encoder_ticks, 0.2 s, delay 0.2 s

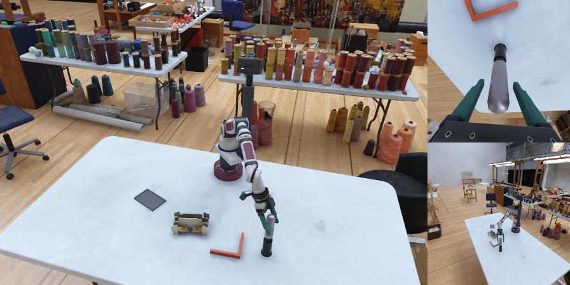R joints -69 49 61 5 65 -79, 134 573 172, -21 36 -91, -87 -50 0, 66. Camera 774 1251 1174, -40 -73 -55, -88 48 0
1261,2607,2746,2107,2791,1147,66

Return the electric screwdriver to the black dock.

1268,2581,2754,2096,2815,1140,66
